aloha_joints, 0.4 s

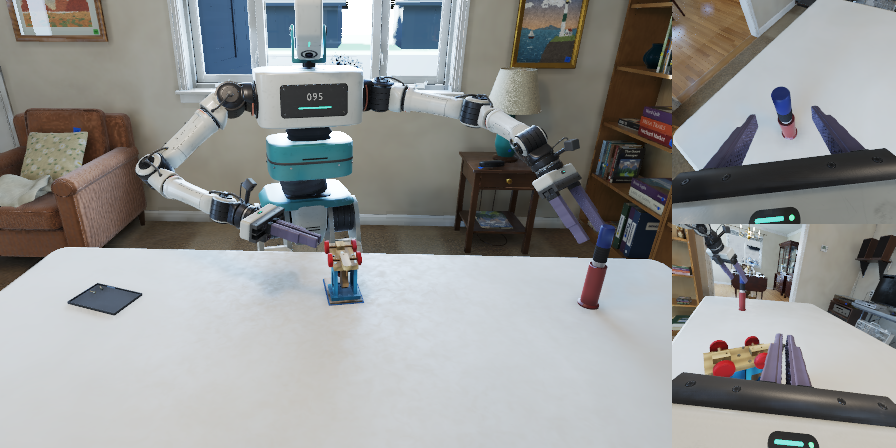R joints 29 51 -50 103 -52 12 -77, 556 -91 170, 61 78 -15, 79 -61 1, 6. L joints 80 55 -82 62 -126 52 -134, 704 548 188, 63 33 -71, 46 -89 -1, 90. Torso joints 359. Base. Camera 1511 -280 642, -89 22 -40, 24 97 0
[1.388, 0.954, -1.431, 1.088, -2.198, 0.900, -2.337, 0.70, 0.502, 0.890, -0.880, 1.790, -0.900, 0.210, -1.337, 0.05, 0.359, 0.000, 0.000, 0.000]

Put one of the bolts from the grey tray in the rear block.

[1.388, 0.955, -1.431, 1.087, -2.198, 0.900, -2.337, 0.70, 0.522, 0.884, -0.911, 1.792, -0.913, 0.189, -1.322, 0.00, 0.359, 0.000, 0.000, 0.000]
